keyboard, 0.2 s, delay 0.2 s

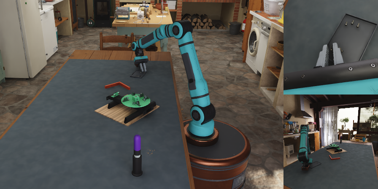R 26 824 2205, 25 72 -65, -93 0 -36, 13. Base. Camera 846, 0 43 90, 100 -1 0

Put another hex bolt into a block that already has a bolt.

> f1 s1
